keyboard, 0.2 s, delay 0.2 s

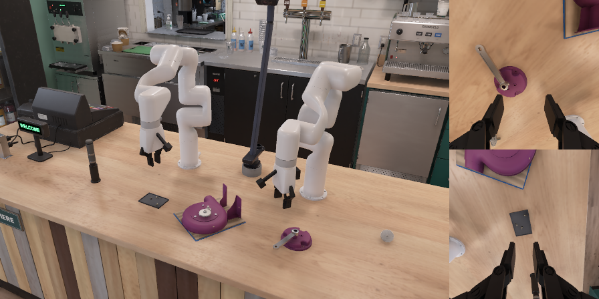R -289 728 1386, 0 100 0, -65 0 -76, 28. L 220 788 1188, 0 100 0, -32 0 95, 64. Camera 962, 0 44 90, 100 0 0

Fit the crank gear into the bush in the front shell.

L> d46 f2 s8 q6
